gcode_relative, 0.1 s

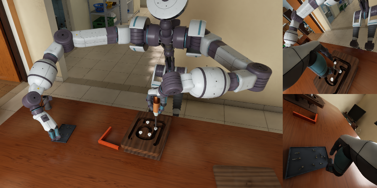R 766 -516 29, 0 0 -100, 51 86 0, 5, tips 24 40 133, 27 76 135, 8 55 92. L 606 51 231, 0 -1 -100, 59 81 -1, 24, tips 21 -37 153, 34 -81 154, 9 -83 154. Base. Camera 1540 242 971, -79 -23 -56, -27 96 -2

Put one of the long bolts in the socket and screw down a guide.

T2 G91 G1 X0.1 Y0.7 Z-1.4 A0.0 B0.0 C0.0 S9.5
